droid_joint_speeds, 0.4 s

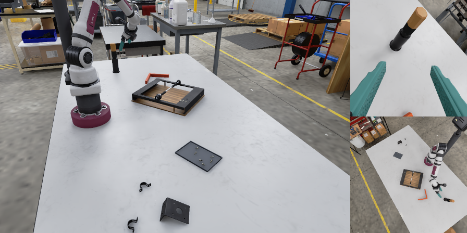R joints -45 26 105 52 48 30, 241 441 211, -15 69 -71, 75 55 37, 70. Camera 53 -998 575, 29 81 -52, 94 -33 1

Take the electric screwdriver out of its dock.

[-0.26, 0.17, -0.15, 0.49, -0.07, 0.47, 0.12]
